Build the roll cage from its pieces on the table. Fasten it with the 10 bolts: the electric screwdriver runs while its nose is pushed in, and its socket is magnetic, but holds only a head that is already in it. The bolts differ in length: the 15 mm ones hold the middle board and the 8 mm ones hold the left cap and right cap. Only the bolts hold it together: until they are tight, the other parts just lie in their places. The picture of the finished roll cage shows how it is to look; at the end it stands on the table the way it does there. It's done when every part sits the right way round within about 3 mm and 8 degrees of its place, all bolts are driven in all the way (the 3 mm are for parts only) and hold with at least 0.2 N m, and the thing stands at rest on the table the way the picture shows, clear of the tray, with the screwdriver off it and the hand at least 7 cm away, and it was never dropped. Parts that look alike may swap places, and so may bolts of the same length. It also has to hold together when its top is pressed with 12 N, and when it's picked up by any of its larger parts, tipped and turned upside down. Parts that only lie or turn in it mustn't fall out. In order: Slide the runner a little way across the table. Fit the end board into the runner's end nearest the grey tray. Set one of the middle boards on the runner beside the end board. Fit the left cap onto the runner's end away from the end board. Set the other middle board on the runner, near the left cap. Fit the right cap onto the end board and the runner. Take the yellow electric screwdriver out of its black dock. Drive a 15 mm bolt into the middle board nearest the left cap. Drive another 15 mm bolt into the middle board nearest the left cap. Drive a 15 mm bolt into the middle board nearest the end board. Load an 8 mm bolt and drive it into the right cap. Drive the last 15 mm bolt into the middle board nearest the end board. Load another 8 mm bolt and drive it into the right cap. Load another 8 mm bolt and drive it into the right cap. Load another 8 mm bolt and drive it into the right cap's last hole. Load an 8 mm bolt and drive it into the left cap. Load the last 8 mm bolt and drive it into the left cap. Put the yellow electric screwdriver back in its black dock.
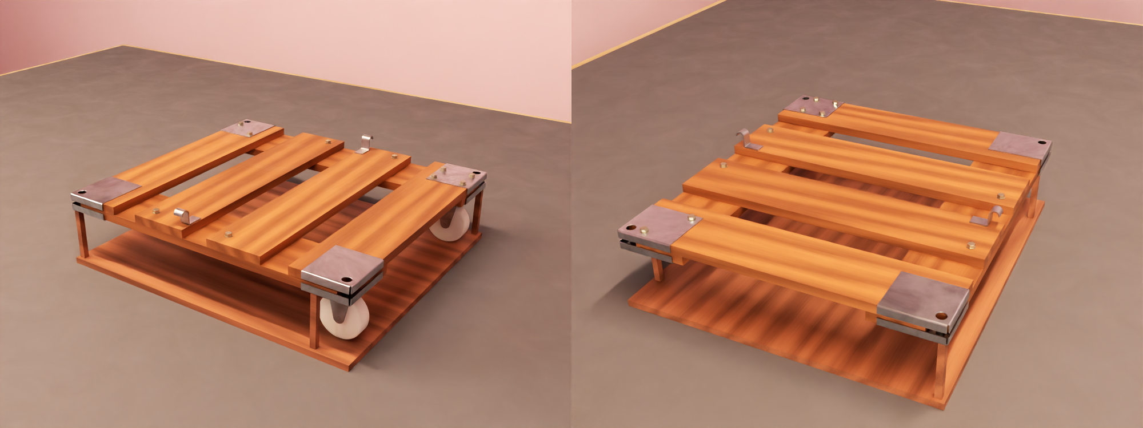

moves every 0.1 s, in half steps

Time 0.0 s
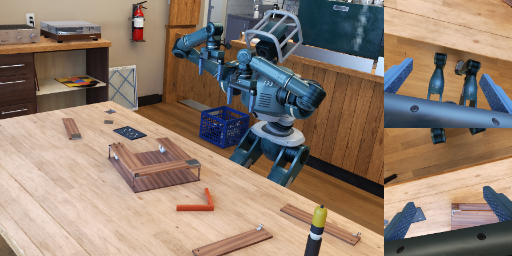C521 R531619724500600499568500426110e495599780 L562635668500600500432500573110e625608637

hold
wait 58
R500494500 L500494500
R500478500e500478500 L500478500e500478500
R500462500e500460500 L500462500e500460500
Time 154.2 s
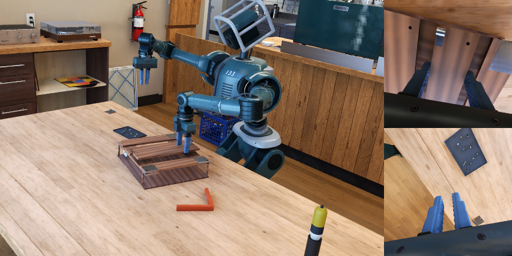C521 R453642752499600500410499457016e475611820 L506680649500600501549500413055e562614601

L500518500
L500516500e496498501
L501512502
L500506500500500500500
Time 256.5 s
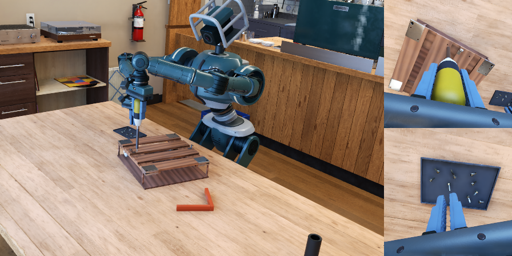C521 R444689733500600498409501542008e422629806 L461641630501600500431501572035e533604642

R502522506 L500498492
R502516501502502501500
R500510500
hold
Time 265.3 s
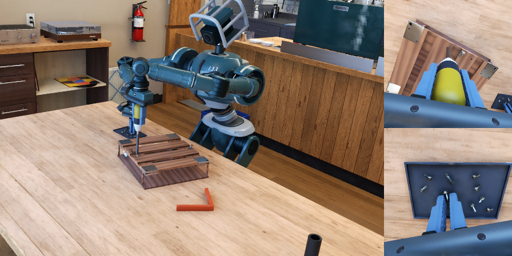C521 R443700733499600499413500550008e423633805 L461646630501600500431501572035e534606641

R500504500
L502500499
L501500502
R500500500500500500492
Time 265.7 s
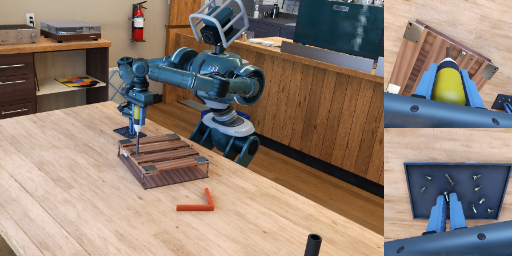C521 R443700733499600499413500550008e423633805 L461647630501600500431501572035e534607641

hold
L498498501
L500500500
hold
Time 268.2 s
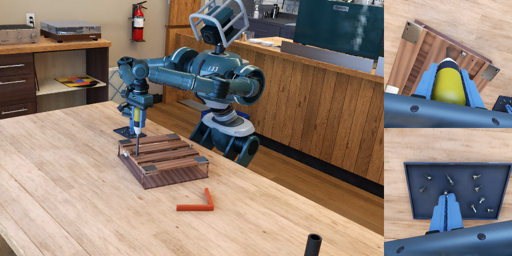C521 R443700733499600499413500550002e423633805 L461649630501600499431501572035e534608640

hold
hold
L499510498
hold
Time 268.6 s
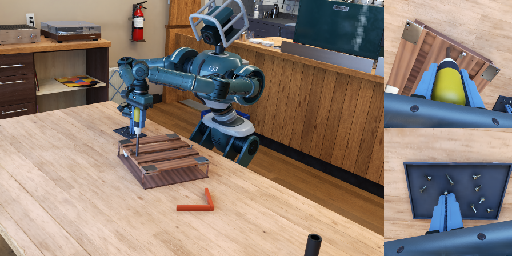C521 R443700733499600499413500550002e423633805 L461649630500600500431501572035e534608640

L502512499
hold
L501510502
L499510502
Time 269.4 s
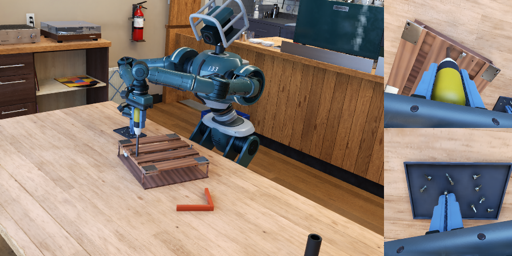C521 R444700733499600499413500550002e423633805 L461650630501600499431501572035e534608640

hold
hold
hold
hold
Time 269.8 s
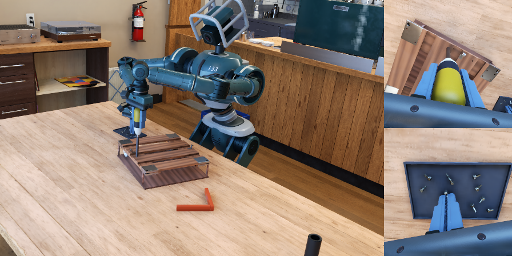C521 R444700733499600499413500550002e423633805 L461650630501600499431501572035e534608640

hold
L500512500
hold
hold
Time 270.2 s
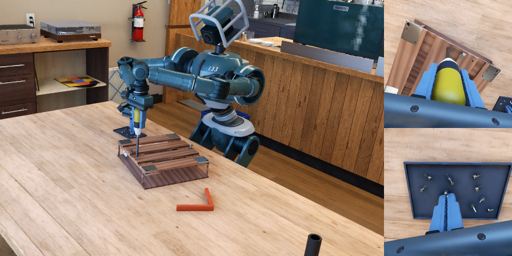C521 R444700733499600499413500550002e423633805 L461650630500600499431501572035e534608640

hold
L500512500
hold
R500494500
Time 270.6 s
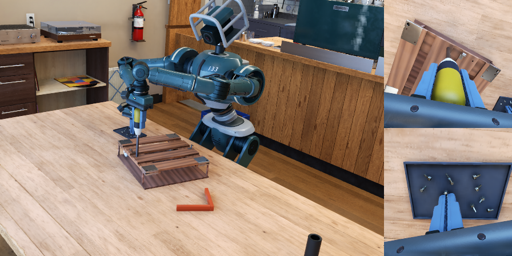C521 R444700733499600499413500550002e423633805 L461650630500600499431501572035e534608640

R500484500
R501470498499498498500
R500462494497496497500 L500512500
R504460484487486491500
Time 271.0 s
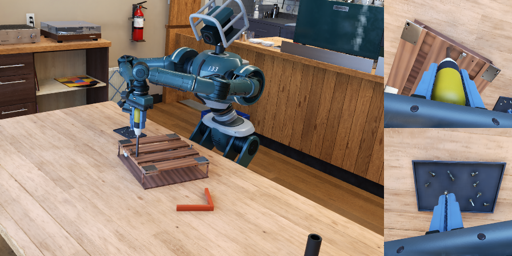C521 R444695733500600498413501549002e422632806 L461650630500600499431501572035e534609640

R507464475479476483500
R514472463466464476500 L498512501502500499500
R518482453454456472500
R520488448447452474500
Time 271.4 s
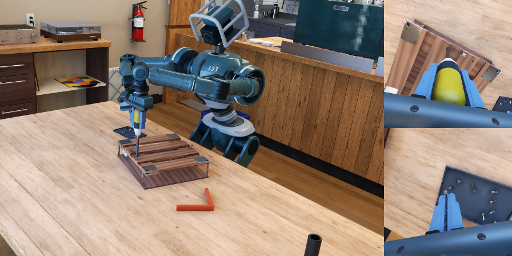C521 R447688724522594474405527518002e424631812 L461650630500600500431500572035e534609640

R520488446443452477500
R518488447440456480500
R515488450439460482500 L500512500
R515486450436464487500
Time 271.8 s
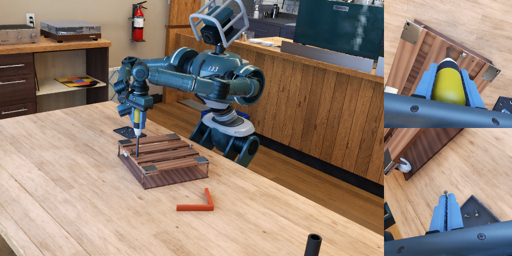C521 R451686714546572449411538473002e426635816 L461651630500600500431500572035e534609640

R516484447430466489500
R517484449427470492500
R515484452426474494500
R514484454430480497500e515564479
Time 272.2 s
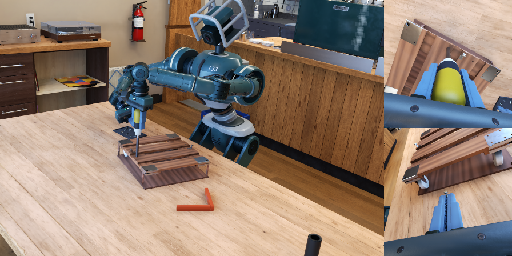C521 R454683705561542433421523443002e429646815 L461651630500600500431500572035e534609640

R511484459437484497500
R508486471452490499500 L498512501
R506490484468494499500
R504494491
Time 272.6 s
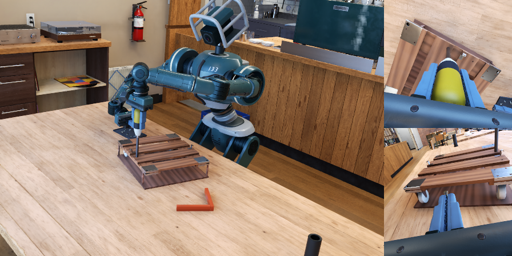C521 R456680698567515428427501432002e432657811 L461651630500600500431500572035e534609640

R501498496496500499500
hold
L501512502
hold
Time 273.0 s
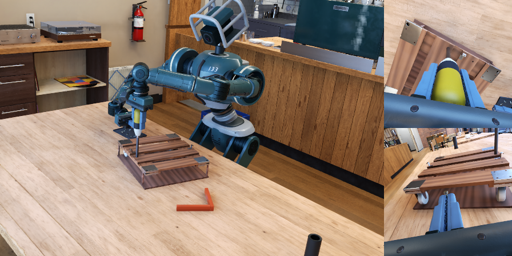C521 R456679698567515427426500432002e433658810 L461651630500600500431500572035e534609640

hold
hold
hold
L498512501
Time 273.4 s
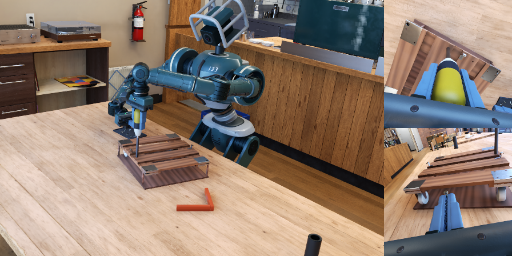C521 R456679698567515427426500432002e433658810 L461651630500600500430500572035e535609640

hold
hold
hold
hold
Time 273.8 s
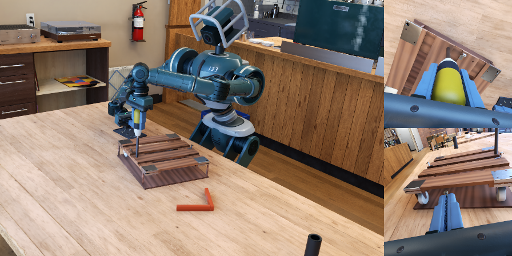C521 R456679698567515427426500432002e433658810 L461651630500600500431500572035e534609640

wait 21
L501510502
L501508502
L501500502
L500488500
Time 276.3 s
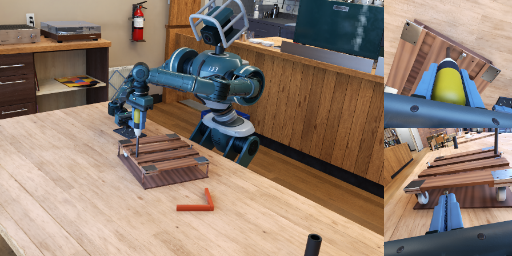C521 R456679698567515427426500432002e433658810 L461650630500600500431500572035e535609640

L499474504
L499456511500502500500
R501500502 L499448525500504500500
L498456542500508500500
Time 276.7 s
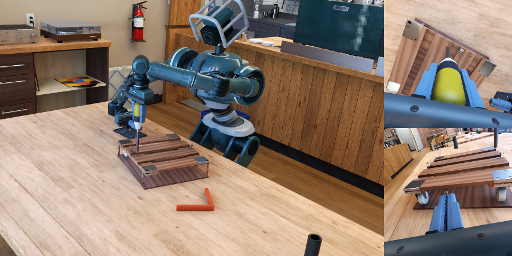C521 R456679698567515427427500432002e433658810 L461644631500600500431500573035e534605641

L495470562500512500500
L494482579500516500500
L492492588500516500500
R500500500 L493496592500516500500e489484512
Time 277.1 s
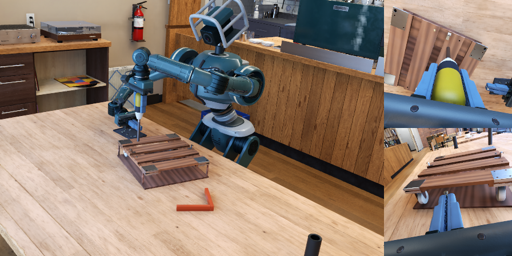C521 R456680698567515427426500432002e433658810 L460639647500600500439500580035e532603643

L492496596502518499500
L493496600502518499500
L491498600500518500500
L492494596500518500500
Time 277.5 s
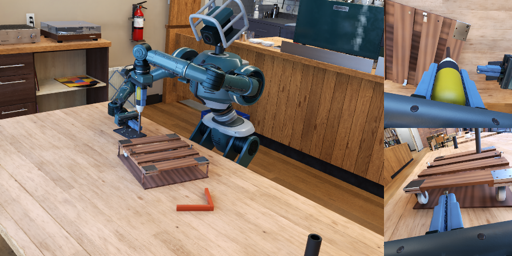C521 R456680698567515427427500432002e433658810 L459639668501600500450500587035e528601646

L492492594500518500500
L490494596502518499500
L492498594502518499500
L492500581500514500500
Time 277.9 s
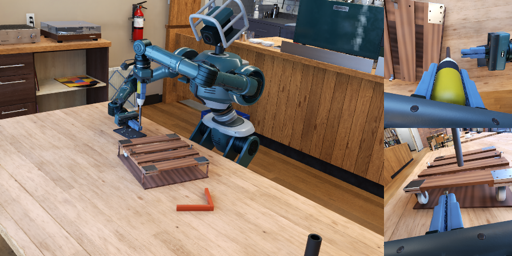C521 R456680698567515427427500432002e433658810 L457638688501600500462500593035e521600653

L494506564500512500500
L496512545500508500500
L499514525
L501512510500502500500
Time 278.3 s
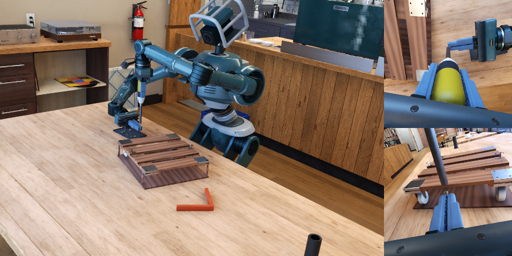C521 R456680698567515427427500432002e433658810 L456641698501600500468500595035e517600658

L501506502
hold
hold
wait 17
L500500500
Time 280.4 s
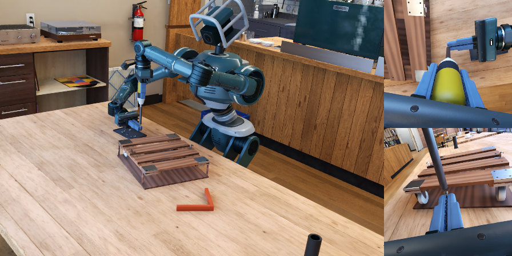C521 R456680698567515427426500432002e433658810 L456642698501600500468500595035e517601658

L502506499
L502510499
L499508498
hold
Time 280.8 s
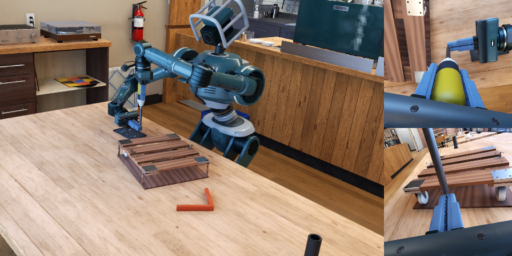C521 R456680698567515427426500432002e433658810 L456643698501600500468500595035e517602657

L502502499
R500498500 L502502501500494500500
L502502501500480500500
L501502502500466500500
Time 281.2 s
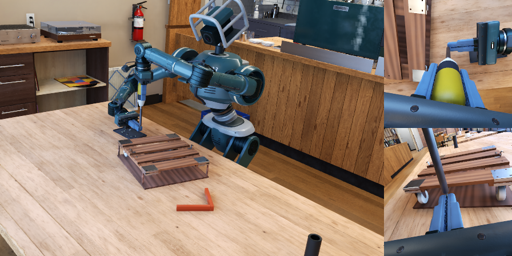C521 R456680698567515427427500432002e433658810 L456644698501600500459500591035e517602657

L501502502500460500500
L499502502500460500500
L499500502500460500500
L498500501500460500500
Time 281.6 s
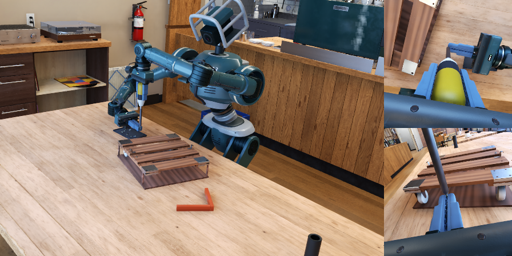C521 R456680698567515427427500432002e433658810 L456643699501600500434500575035e517601657

L500502500502460499500
L500502500502460499500
L500502500500462500500
L501500502500462500500
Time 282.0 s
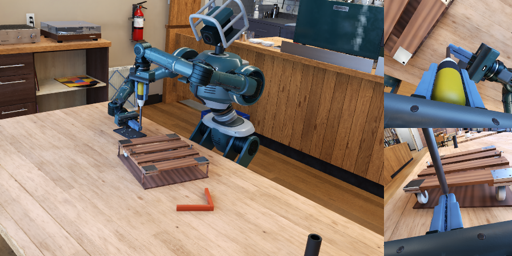C521 R456680698567515427427500432001e432658810 L456644699501600501416500554035e518600657

L501500502500460500500
L500500500500460500500
L500502500500460500500
L500502500502460499500
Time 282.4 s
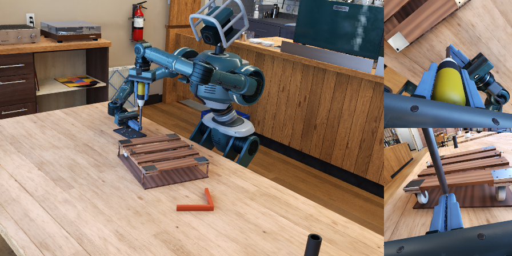C521 R456680698567515427427500432002e432658810 L456644699500600501404500527035e518599657

L500500500500460500500
L500500500500462500500
L500500500500462500500
L500502500500460500500
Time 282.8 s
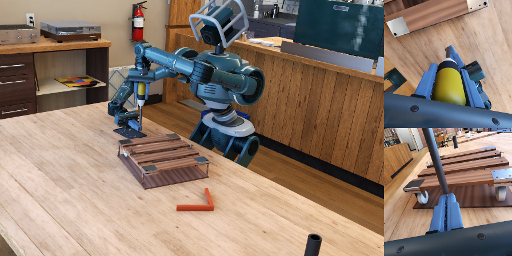C521 R456680698567515427427500432002e432658810 L456643699500600501400500502035e518598657

L500502500500460500500
L500500500500460500500
L500500500500462500500
L500500500500468500500
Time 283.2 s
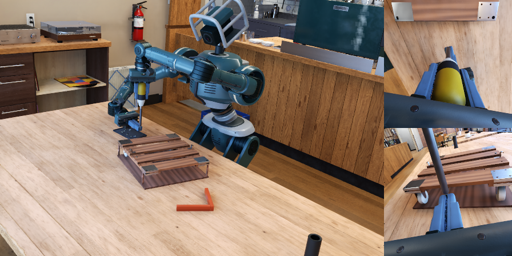C521 R456680698567515427427500432001e432658810 L456644699500600501405500470035e519597658

L500500500500482500500
hold
hold
hold
Le493528496
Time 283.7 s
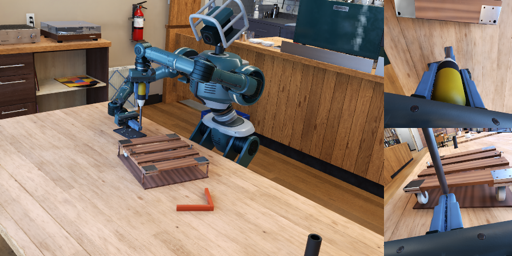C521 R456680698567515427427500432001e432658810 L456644698500600501406500465035e519597658

hold
hold
hold
hold
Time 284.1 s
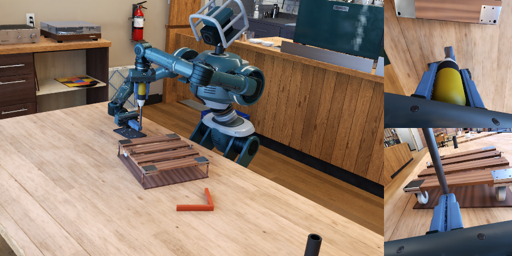C521 R456679698567515427427500432001e432658810 L456644698500600501406500465035e518600657

L500502500
hold
L502500501
L502500501
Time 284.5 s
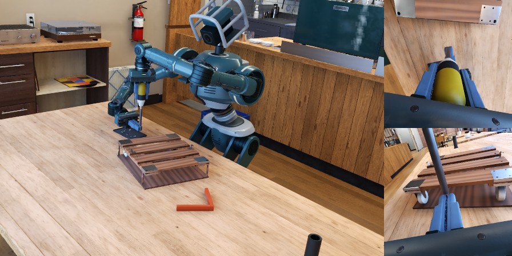C521 R456680698567515427426500432001e432658810 L456644698500600501406500465035e518601657

L501502502500506500500
L499502502502520499500
L499500502502534499500
L498500501502540499500
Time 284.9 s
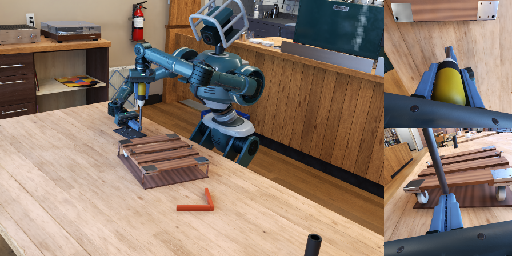C521 R456680698567515427427500432001e432658810 L456644699500600501403500474035e517601657

L499500498500540500500
L501502498500540500500
L501500498500540500500
L502500499500538500500
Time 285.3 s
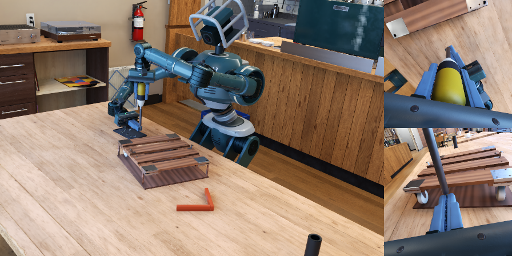C521 R456680698567515427426500432002e432658810 L456644698500600501400500507035e517602657

L502500501500538500500
L502502501500540500500
L500500500500540500500
L500500500500540500500
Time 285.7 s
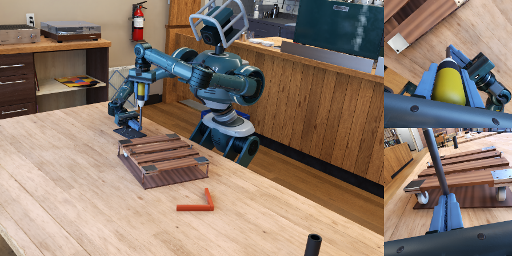C521 R456679698567515427427500432002e432658810 L456644698500600501406500535035e517603657

L500500500500540500500
L502500499500540500500
L502500499500538500500
L502500499500540500500
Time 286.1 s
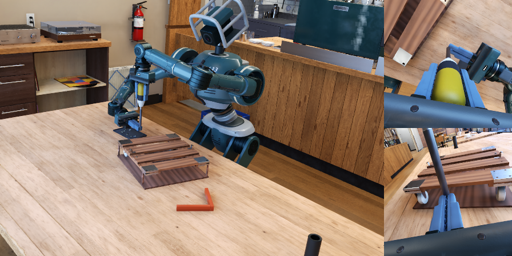C521 R456680698567515427426500432002e433658810 L456644698500600501421500561035e517604657

L500502500500540500500
L500502500500540500500
L500500500500538500500
L502500499500540500500
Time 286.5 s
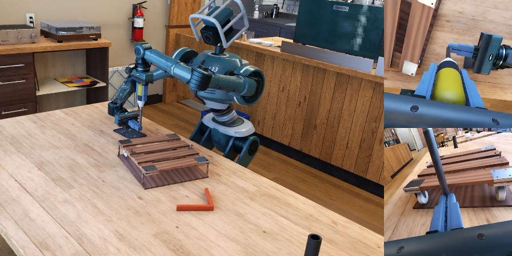C521 R456680698567515427426500432001e432658810 L456644698501600501441500581035e517605657

L500500500500540500500
L500502500500540500500
L500502500499532498500
L500502500500518500500
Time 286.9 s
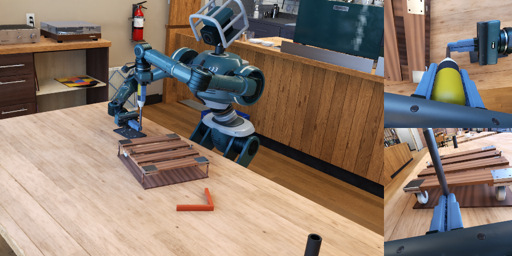C521 R456680698567515427426500432002e432658810 L456644698501600500464500593035e516606657

L502500499500506500500
hold
hold
hold
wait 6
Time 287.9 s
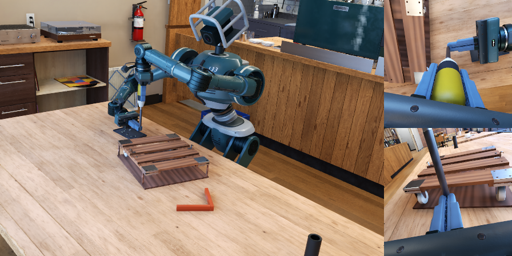C521 R456680698567515427427500432001e432658810 L456644698501600500468500595035e516606657

R500500500498500501514
R500500500500500500507
R500500500500500500500
hold
hold
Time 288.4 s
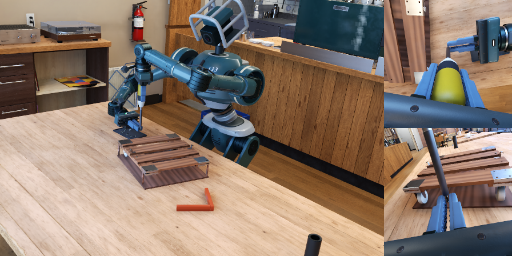C521 R456680698567515427427500432007e432658810 L456645698501600500468500595035e516606657

R497498505
R491498511
R481496522504498499500 L505498496
R476496532510498499500 L514498490
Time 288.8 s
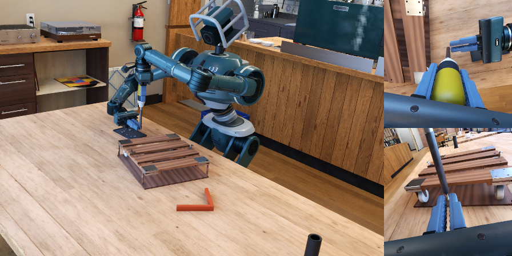C521 R454679700567516428427501432007e432657812 L457645698501600500468500595035e517606656

R476500538523496502500 L531490477e528484473
R479504542538494503500 L550484465e548470457
R486508544555494503500 L567478450e568462447
R491512546568496505500 L577476442
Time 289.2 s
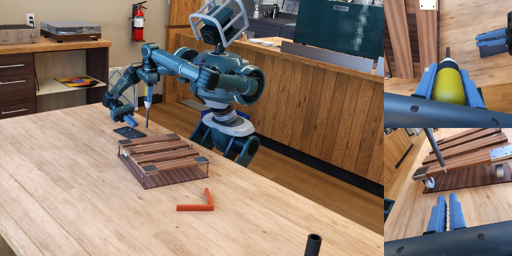C521 R450679707569530434429514431007e429647815 L464643692501600500468500595035e526601648

R492514550576498509500 L580476439499498498500
R490512551577502513500 L582478439e582492451
R490512551575506516500 L583482441e592478457
R489510549571510517500 L581486441e595480462
